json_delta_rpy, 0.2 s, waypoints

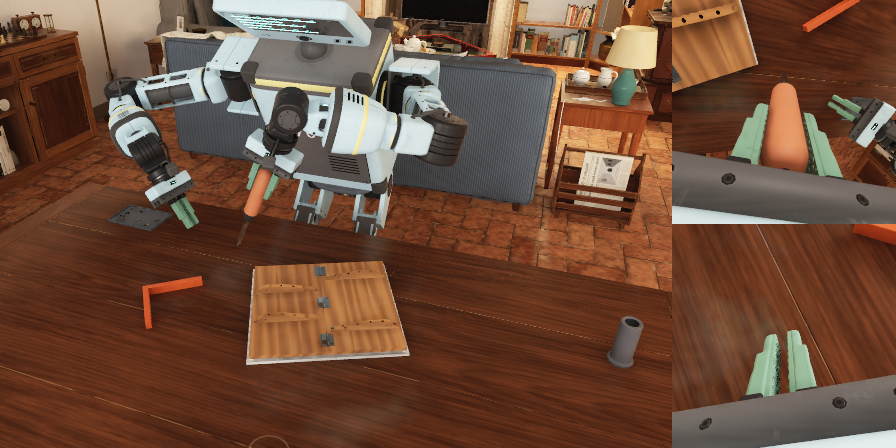R 424 -223 70, 10 57 -82, 97 -24 -5, 9. L 501 23 243, -7 -41 -91, 2 -91 41, 32. Base. Camera 1484 552 784, -82 -29 -50, -34 94 1

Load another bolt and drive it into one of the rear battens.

{"right": {"position": {"x": -19.4, "y": -49.4, "z": -2.3}, "rotation": {"roll": -7.6, "pitch": 2.9, "yaw": -2.7}, "grip": 0.09}, "left": {"position": {"x": 18.1, "y": 36.7, "z": 3.3}, "rotation": {"roll": 0.2, "pitch": 0.0, "yaw": 0.0}, "grip": 0.00}, "base": {"forward": 0.0, "left": -0.3, "turn_left": 0.0}}
